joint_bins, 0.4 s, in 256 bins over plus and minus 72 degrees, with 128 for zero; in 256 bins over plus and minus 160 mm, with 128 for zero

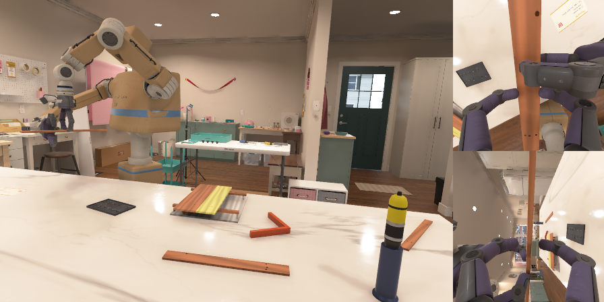R joints 67 13 -95 72 5 31 -113, 436 129 261, 0 100 0, 0 0 -100, 30, tips 0 -23 130, 0 23 130. L joints 132 4 -129 99 -49 35 -86, 391 120 256, 0 0 -100, 0 -100 0, 29, tips 0 24 130, 0 -22 130. Torso joints 513. Base. Camera 740 1362 378, -71 -68 -16, -70 72 4

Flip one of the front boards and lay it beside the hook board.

128 128 128 128 128 128 128 41 128 132 128 128 124 128 128 128 128 128 128 128 128 29 128 128 128 128 128 128 128 128 128 128
